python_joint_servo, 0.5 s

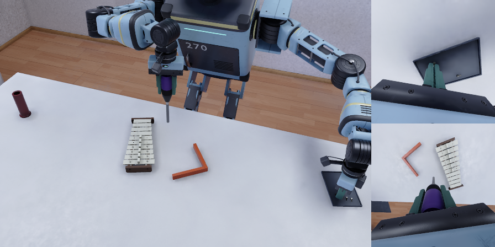R joints 132 17 -83 93 -80 98 -119, 495 -35 268, 5 0 -100, 27 -96 1, 37. L joints 109 63 -98 57 95 -73 68, 534 598 15, 0 0 -100, -96 27 0, 2. Torso joints 375. Base. Camera 1372 341 965, -70 -25 -67, -33 94 0
right.servo_j([2.297, 0.303, -1.455, 1.617, -1.401, 1.719, -2.079])
right.gripper.move(0.037)
left.servo_j([1.900, 1.097, -1.703, 0.992, 1.662, -1.278, 1.179])
left.gripper.move(0.002)
torso.move(0.375)
base.move(0.000, 0.000, 0.000)

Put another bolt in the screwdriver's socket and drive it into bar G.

right.servo_j([2.299, 0.303, -1.454, 1.617, -1.400, 1.721, -2.079])
right.gripper.move(0.001)
left.servo_j([1.927, 1.116, -1.694, 1.027, 1.647, -1.310, 1.196])
left.gripper.move(0.000)
